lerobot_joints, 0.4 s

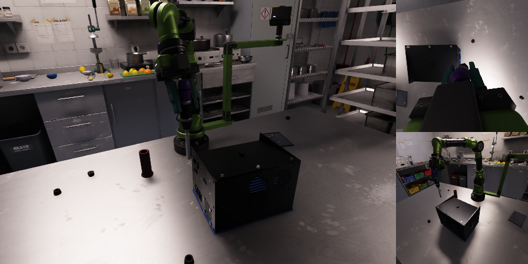R joints 13 5 -19 85 -8 84 -62, 400 -177 353, 41 3 -91, 5 -100 -1, 35. Camera 886 -369 524, -83 38 -42, 43 90 -3
{"j1.pos": 12.7, "j2.pos": 4.7, "j3.pos": -19.2, "j4.pos": 85.3, "j5.pos": -8.3, "j6.pos": 84.3, "j7.pos": -61.5, "grip.pos": 37}

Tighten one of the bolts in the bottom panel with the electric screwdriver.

{"j1.pos": 9.1, "j2.pos": 13.0, "j3.pos": -17.0, "j4.pos": 75.3, "j5.pos": -9.1, "j6.pos": 83.7, "j7.pos": -51.8, "grip.pos": 26}
